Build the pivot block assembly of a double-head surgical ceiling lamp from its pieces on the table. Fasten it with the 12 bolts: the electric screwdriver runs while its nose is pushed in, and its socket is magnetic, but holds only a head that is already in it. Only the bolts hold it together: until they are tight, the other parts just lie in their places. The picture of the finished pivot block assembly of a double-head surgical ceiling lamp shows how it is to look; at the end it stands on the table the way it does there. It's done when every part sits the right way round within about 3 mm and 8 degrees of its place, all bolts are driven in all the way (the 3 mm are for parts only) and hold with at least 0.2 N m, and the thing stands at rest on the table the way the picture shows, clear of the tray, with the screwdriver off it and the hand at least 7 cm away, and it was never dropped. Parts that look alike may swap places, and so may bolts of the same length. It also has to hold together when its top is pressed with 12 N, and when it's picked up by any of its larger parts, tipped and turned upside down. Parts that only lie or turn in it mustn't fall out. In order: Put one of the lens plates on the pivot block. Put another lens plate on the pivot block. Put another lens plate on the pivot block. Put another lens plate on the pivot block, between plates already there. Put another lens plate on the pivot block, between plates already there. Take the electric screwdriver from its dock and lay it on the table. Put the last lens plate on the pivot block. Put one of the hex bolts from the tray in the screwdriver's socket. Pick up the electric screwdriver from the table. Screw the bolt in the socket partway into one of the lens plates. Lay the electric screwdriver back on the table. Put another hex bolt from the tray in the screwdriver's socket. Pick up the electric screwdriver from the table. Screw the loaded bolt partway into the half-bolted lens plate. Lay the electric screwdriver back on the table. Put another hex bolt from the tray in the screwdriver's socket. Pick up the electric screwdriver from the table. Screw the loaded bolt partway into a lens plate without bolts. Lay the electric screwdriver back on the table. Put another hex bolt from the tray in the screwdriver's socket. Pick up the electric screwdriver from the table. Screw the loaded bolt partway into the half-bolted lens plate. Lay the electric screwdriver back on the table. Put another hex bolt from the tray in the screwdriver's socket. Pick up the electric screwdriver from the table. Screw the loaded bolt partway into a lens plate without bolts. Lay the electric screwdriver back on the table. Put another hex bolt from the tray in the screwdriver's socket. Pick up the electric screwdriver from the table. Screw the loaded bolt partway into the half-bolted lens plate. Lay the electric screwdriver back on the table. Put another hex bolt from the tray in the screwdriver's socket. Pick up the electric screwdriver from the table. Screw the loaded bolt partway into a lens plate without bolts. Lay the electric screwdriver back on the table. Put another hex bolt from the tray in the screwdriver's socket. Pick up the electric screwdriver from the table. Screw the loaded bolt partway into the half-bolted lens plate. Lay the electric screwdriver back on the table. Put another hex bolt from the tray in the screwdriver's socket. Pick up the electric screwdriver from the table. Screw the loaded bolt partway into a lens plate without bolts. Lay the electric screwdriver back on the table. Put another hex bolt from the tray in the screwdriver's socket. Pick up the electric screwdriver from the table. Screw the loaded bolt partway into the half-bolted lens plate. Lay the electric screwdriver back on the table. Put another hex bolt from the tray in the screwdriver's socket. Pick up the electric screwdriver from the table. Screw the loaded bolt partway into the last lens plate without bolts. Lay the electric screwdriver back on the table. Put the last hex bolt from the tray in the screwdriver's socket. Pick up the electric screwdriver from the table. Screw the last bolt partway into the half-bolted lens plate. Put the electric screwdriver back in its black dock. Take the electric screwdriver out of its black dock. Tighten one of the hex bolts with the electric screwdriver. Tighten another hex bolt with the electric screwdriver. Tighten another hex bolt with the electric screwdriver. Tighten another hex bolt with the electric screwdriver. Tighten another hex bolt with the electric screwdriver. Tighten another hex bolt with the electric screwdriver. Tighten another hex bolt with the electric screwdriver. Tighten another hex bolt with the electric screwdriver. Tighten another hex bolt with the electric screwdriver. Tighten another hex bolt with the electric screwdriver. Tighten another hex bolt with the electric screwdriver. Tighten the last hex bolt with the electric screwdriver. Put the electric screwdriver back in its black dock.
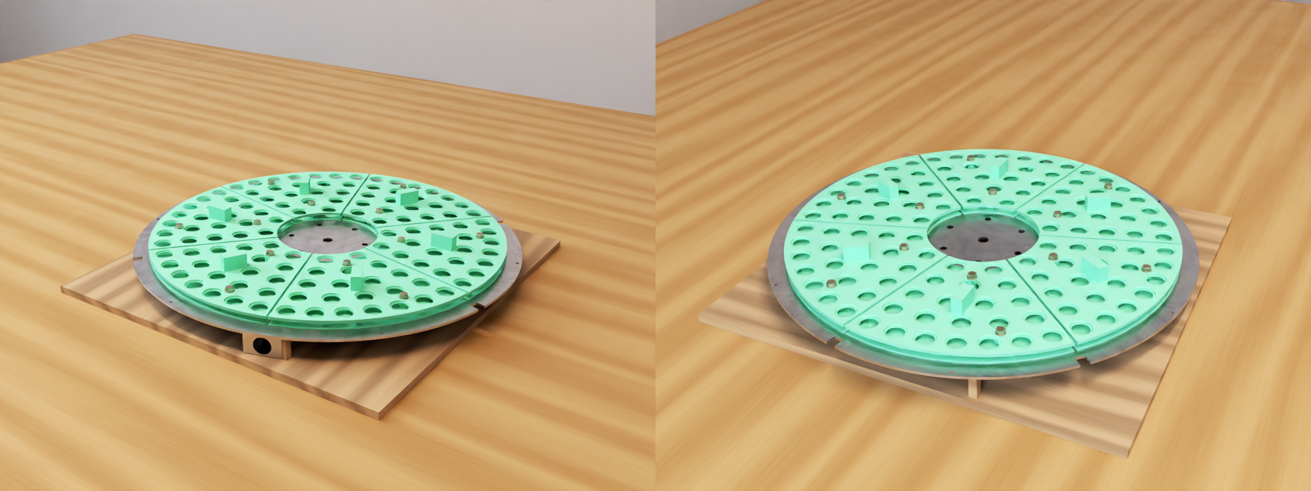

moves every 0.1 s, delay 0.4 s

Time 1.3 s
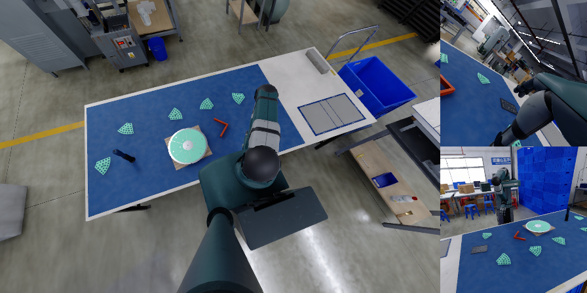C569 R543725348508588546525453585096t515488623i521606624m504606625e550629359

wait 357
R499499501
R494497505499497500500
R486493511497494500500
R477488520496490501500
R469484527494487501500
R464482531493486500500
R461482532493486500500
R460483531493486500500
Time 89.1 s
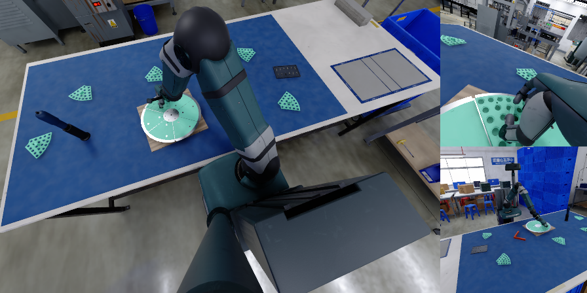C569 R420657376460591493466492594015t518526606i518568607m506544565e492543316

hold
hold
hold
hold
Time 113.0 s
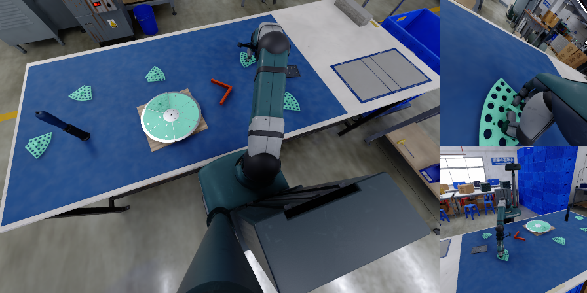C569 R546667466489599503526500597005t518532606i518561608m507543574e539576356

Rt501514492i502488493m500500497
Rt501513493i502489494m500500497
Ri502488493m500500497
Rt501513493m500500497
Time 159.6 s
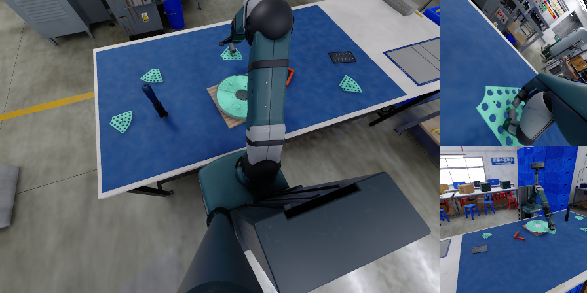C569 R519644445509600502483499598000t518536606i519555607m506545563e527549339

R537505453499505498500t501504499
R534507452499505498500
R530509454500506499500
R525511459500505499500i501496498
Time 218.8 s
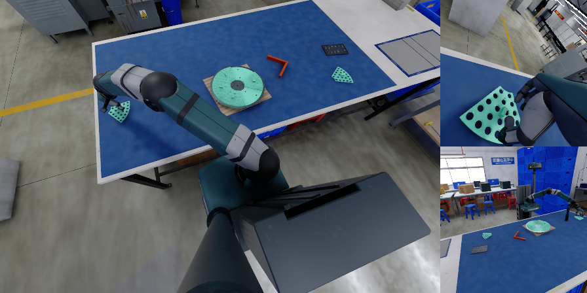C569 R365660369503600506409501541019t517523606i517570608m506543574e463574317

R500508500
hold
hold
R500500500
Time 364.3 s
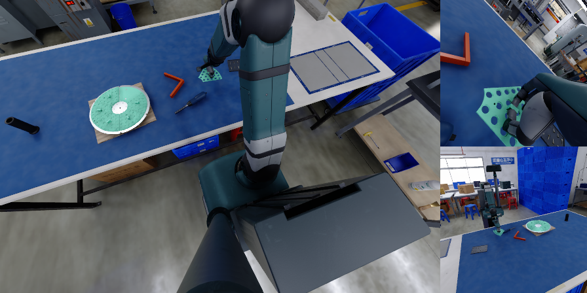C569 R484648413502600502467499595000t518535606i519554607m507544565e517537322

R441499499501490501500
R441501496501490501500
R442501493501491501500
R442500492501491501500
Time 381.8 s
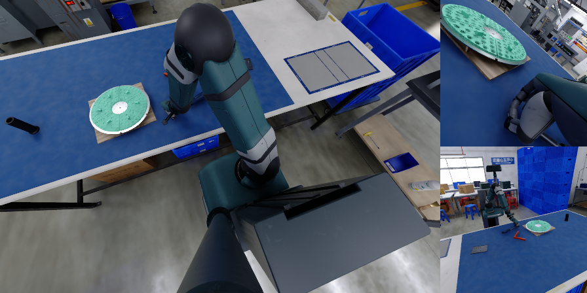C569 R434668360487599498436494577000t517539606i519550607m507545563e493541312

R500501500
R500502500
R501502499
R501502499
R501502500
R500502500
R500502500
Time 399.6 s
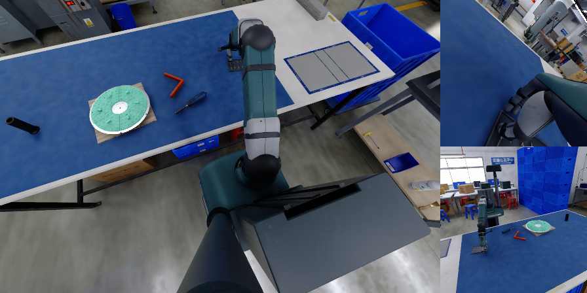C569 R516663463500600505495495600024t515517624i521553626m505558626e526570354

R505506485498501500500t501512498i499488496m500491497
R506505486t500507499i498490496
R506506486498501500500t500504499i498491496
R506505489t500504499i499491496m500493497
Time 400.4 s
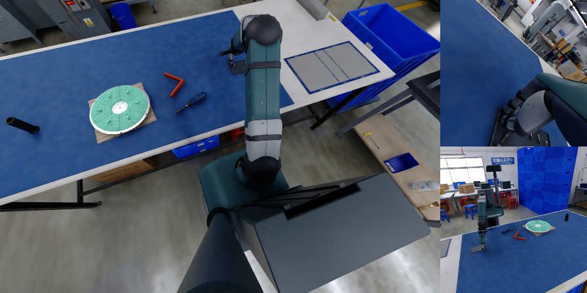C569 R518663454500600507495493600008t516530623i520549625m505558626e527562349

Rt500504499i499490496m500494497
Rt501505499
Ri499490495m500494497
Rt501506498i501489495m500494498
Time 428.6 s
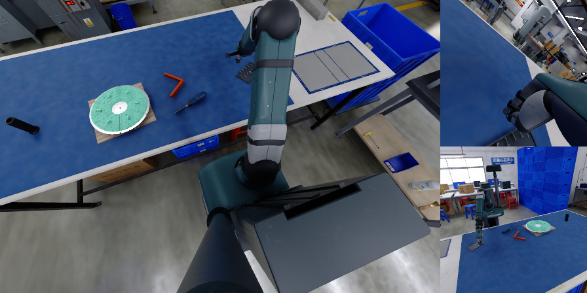C569 R528654448500599513501487599000t513542620i521546624m504547624e531552341

R507496507499501500500
R503499503
R500499501500500500500
hold
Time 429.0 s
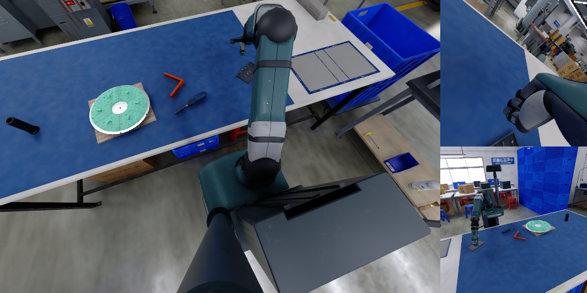C569 R534650457500600504504496600000t513543620i521546624m504547624e533559347

hold
hold
hold
hold
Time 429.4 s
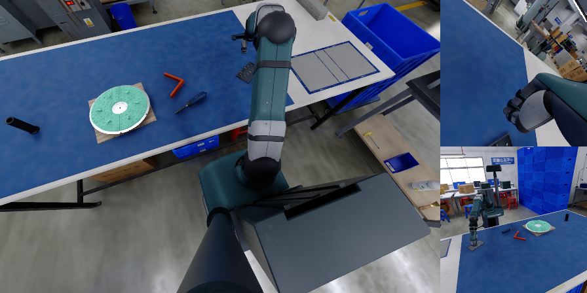C569 R535649459500600502505498600000t513543620i521546624m504547624e534560348

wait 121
Rt504512495i498487493m500496498
Rt504507499i499500500m501493494
Rt502485506i500522505m502487478
Rt502463507i499546504m502490461
Rt500454503i496552499m500495457
Rt500461498i495539495m501505473
Rt500475495i495520495
hold
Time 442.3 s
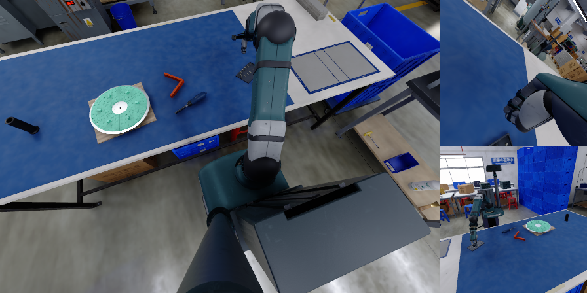C569 R535649459500600502505498600000t515541622i521551626m505546621e534560348

Ri499506498m500502497
Rm500502497
hold
Rm500501499
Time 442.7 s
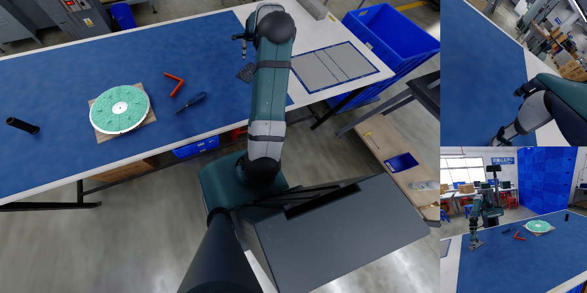C569 R535649459500600502505498600062t515494625i516600626m506541578e534560348

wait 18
R504501497500502501500t500516502i500489502
R509502491501505503500t500517500
R516502484502509505500t500515498i500488501
R522504477503514508500t500509492i500489493
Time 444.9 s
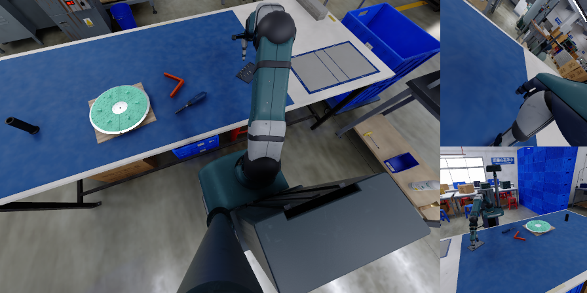C569 R535649459500600502505498600072t515487623i515606624m506543574e534560348

R527505473504517509500t501511486i500489490
R529505471504517510500t501510486i501488483
R529505471503517510500t501512489i501490487
R528505471503517510500t501512494i501490492
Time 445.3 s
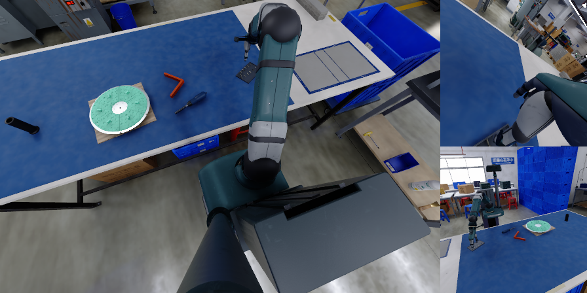C569 R540650454495600505515496599048t515505623i515593626m506543574e535557346

R523510476503514508500t501515498i501490498
R515518484502509505500t501510499i501488500
R508522492501504502500i501489500
R505519497i501495500
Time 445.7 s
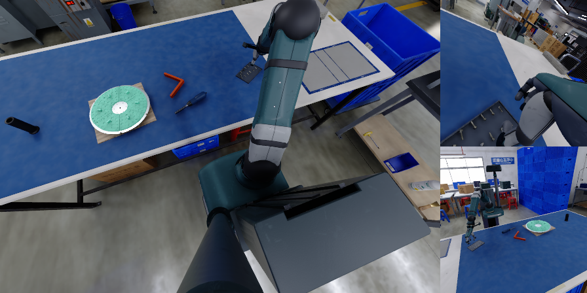C569 R551652442483598513540494591027t516518608i516577609m506543574e539550339

R502512499t500503500i500496500
Rt500497499i501496498m500500499
R500501500t500504497i502489495m500500497
Rt501510494i503485492
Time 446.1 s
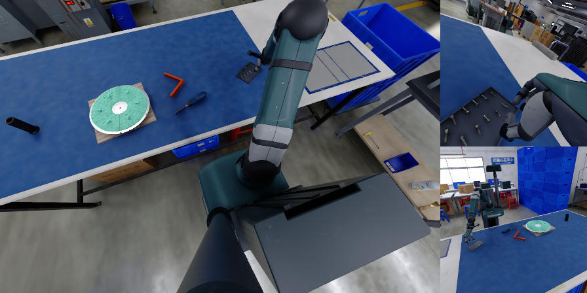C569 R556659436479596519551494586009t517530606i518564608m506543574e542549337

Rt501512495m500500497
Rt501509497i501495498m500500497
Rt500495504i498511506m500500502
hold
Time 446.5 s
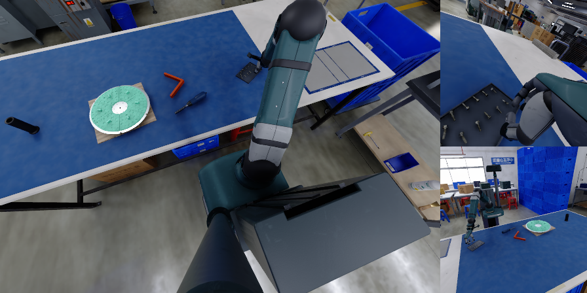C569 R556661436479596519551494586003t517531605i519556605m506543572e543551339

Rm500499503
Rm500500502
hold
hold
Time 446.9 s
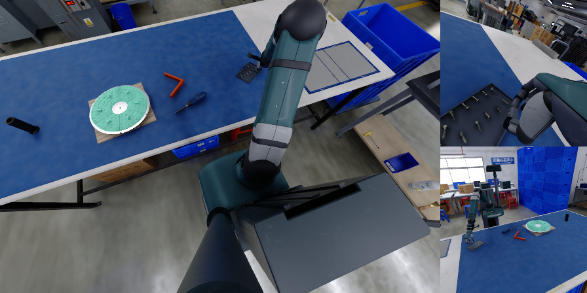C569 R556661436479596519551494586000t518537604i519555605m506543571e543551339

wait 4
R499502501
R496506505500499500500
R493510507
R492513508500499500500
R493513506500499500500
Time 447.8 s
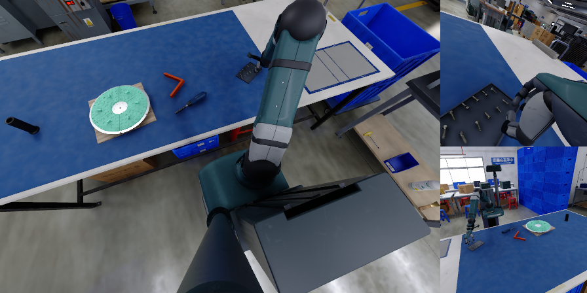C569 R556661436479596519551494586004t518533606i518561608m506543574e543551339

R496512503
R499510502
R500508500
R500505500t500500501
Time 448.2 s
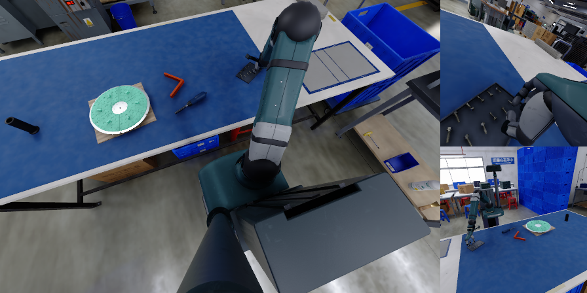C569 R554664439479596518550495587004t518533606i518561608m506543574e542554342

Rt499500501
Rt499500502i500499500
hold
hold
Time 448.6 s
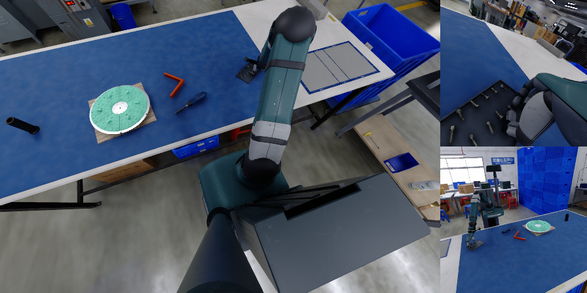C569 R553668440479596518549495587004t518533605i518561608m506543574e542556344

R500505500t499500502
hold
Rt499499503
R500504500
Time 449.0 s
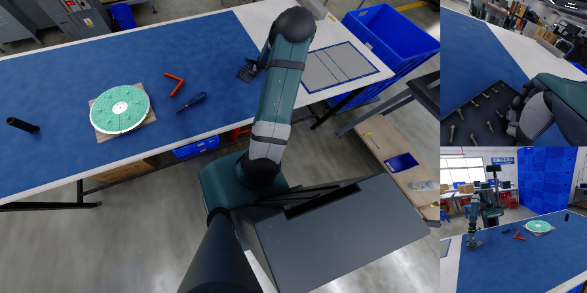C569 R553668440479596518549495587003t518534605i518561608m506543574e542556344

R500503500t498499503
R500503500
hold
hold
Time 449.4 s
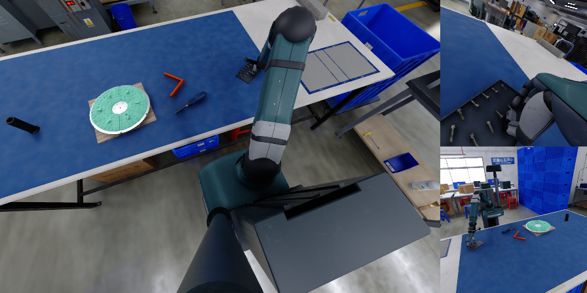C569 R553668440479596518549495587003t518534606i518560608m506543574e542556344

hold
hold
Rt499498501
hold
Rt498498501
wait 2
Rt500501499i500498499
Rt500503498i500496498m500500498
R500503499t500504498m500500497
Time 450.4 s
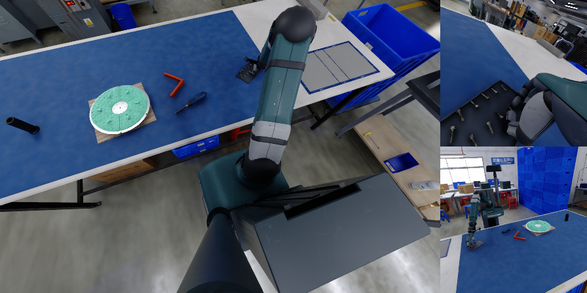C569 R553668440479596518549495587003t518533607i518560608m506543574e542556344

Rm500500497
R500502499t500502500i500498500m500500497
Rm500500497
Rt500501500m500500497
Rt500502500i500499500m500500497
Ri500499500m500500497
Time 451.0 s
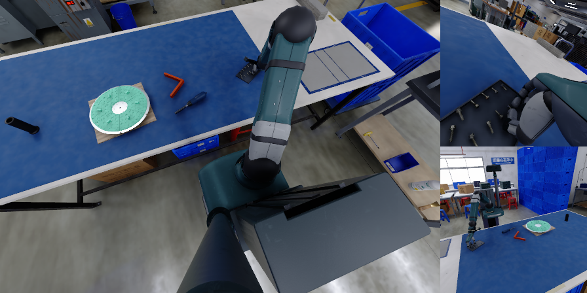C569 R553668440479596518549495587000t518537605i519557606m506543571e542556344

Rt500502500i500498500m500500497
Rm500500497
Rt500502499m500501498
Rt500502500i500498500m500501498
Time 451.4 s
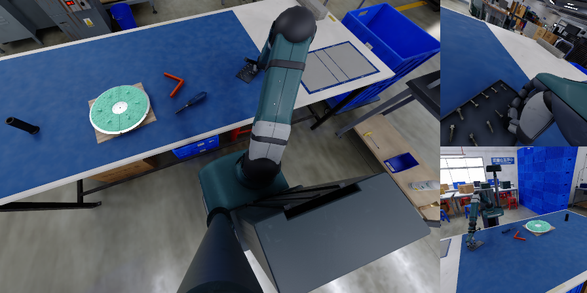C569 R553668440479596518549494587000t518538605i519555606m507543568e542556344

hold
Rm500501499
Rt500502500
Ri500498499
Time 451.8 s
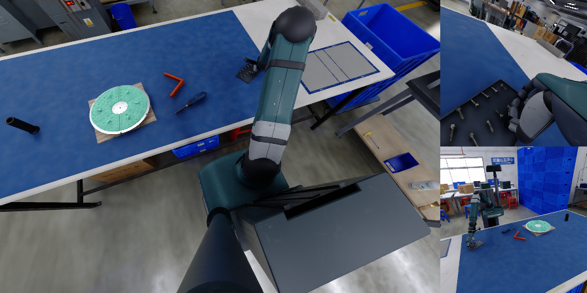C569 R553669440479596518549494587000t518540604i519554606m507544564e542556344

hold
hold
hold
hold
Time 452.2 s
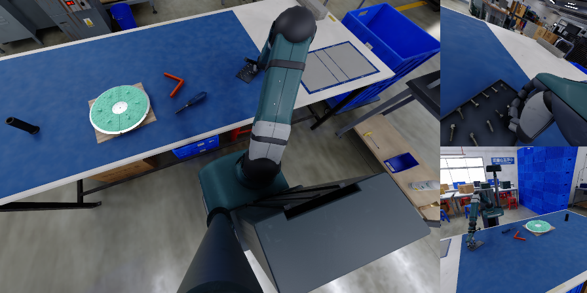C569 R553668440479596518549495587000t518540605i519554607m507545563e542556344

hold
R500499500
R500496500
R500493500t500502499i500497499
R500492500
Rt500503499
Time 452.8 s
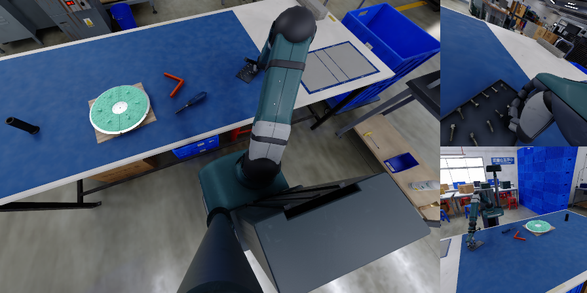C569 R553668440479596518549495587000t518540605i519554607m507545563e542556344

hold
hold
hold
Ri501497498
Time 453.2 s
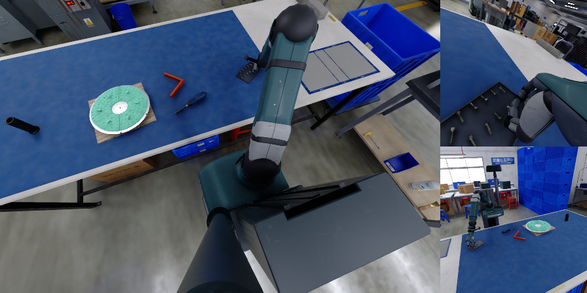C569 R553666440479596518549495587000t518540605i519553607m507545563e542555343

hold
hold
hold
R499497500
R499489500
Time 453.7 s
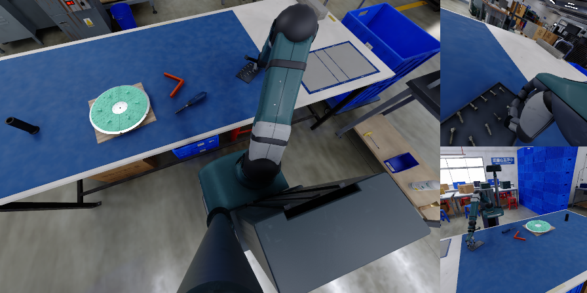C569 R553666440479596518549495587000t518540606i519553607m507545563e542555343

R498479500499499499500
R490469499497494496500
R478466498494487493500
R465476496490479489500
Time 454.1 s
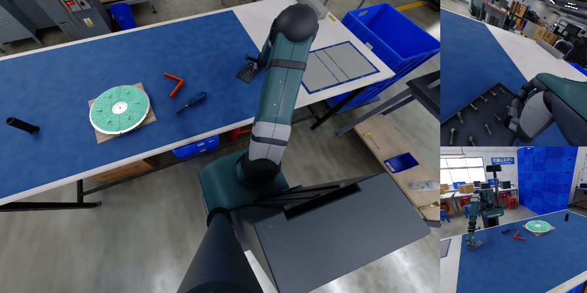C569 R553665440478596518549495587000t518541606i519553607m507545563e542555342

R456489494487474487500
R452497494486471486500
R451500493487469487500
R451500491487468487500
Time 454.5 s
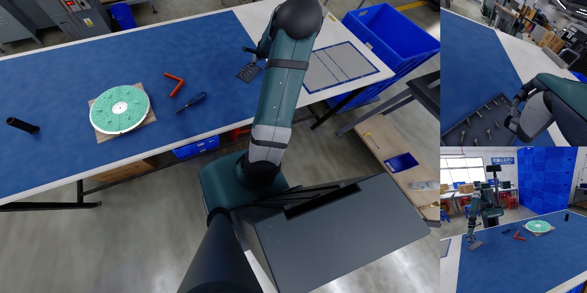C569 R547653439484598510537497593000t518541606i519553607m507545563e539549338

R452500490488468488500
R452500488488467488500
R452501486489466489500
R452501484489466490500
